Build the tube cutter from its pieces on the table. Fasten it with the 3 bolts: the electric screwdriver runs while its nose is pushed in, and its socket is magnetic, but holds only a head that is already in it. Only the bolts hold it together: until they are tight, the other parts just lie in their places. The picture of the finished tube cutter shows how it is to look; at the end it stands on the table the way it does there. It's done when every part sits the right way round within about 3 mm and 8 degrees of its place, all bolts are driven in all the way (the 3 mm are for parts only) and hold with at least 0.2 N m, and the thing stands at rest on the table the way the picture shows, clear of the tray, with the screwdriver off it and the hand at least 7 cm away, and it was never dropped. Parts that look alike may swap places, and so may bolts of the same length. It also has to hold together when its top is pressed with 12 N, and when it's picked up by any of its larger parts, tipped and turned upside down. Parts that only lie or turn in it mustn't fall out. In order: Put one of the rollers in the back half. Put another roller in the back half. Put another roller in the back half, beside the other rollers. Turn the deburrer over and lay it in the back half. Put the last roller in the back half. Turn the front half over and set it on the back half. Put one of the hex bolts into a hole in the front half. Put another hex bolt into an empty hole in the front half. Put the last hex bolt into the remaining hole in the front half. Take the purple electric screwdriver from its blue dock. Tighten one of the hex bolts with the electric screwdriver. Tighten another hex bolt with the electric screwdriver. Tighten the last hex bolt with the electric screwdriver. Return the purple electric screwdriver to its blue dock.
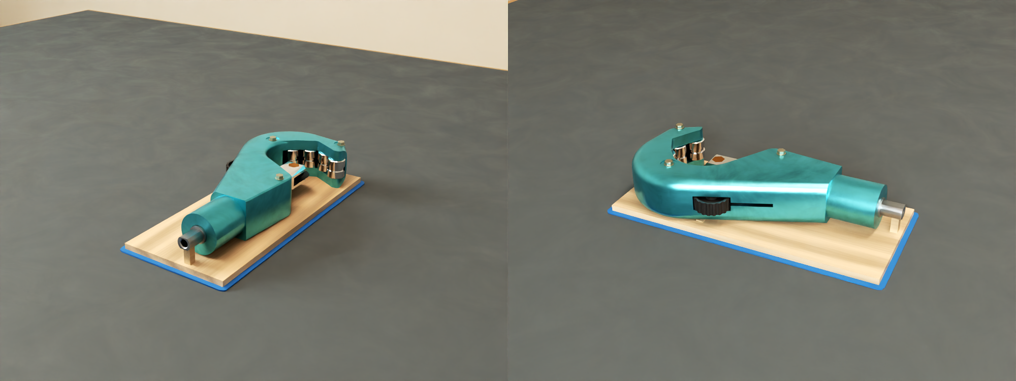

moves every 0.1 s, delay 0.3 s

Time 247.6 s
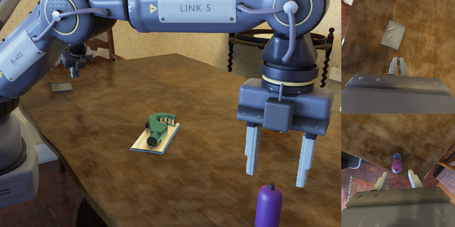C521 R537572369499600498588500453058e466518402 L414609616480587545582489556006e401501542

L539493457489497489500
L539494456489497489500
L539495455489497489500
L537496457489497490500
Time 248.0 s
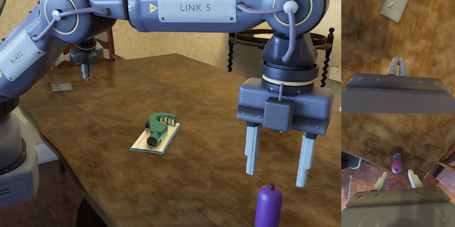C521 R537572369499600498588500453058e466518402 L428605600491594533578486561006e394496541

L539496456489497489500
L537496457489497489500
L537496457488497490500
L537496457488497490500
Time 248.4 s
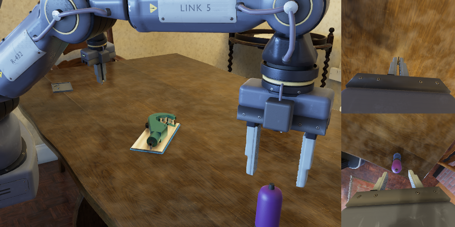C521 R537572369499600498588500453058e466518402 L446603579507599515572485567006e392494539

L538496455488497490500
L537496455488497489500
L538498455488497489500
L538500458488497490500
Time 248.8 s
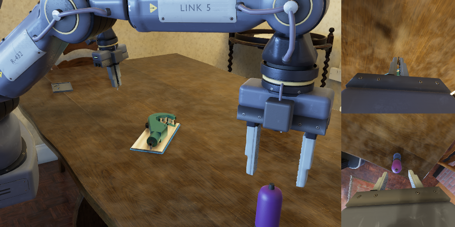C521 R537572369499600498588500453058e466518402 L462602561520598500567487573006e393495538

L539501456486497490500
L537504456486497490500
L535508459486497489500
L534512463486497489500
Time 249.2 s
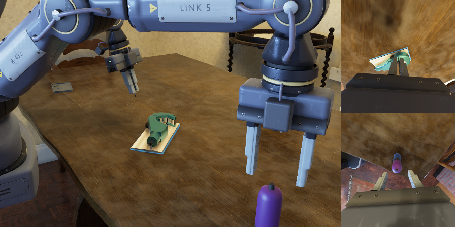C521 R537572369499600498588500453058e466518402 L476601544532594486563490577006e397497538

L525518473488498491500
L515522483491498493500
L506521492494499496500
L501516498
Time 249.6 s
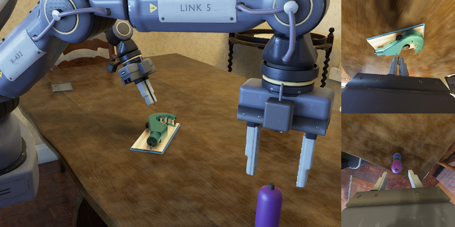C521 R537572369499600498588500453058e466518402 L492607526546583468559499581006e406505544

L499509501
hold
hold
hold
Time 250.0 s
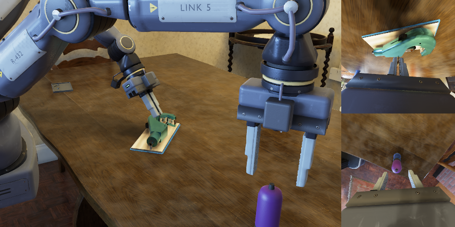C521 R537572369499600498588500453058e466518402 L494613524549580464558501582006e410511550

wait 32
L500499499501500499500
L501500499503500497500
L502500498505500496500
L502500498505500496500
L503500498505500496500
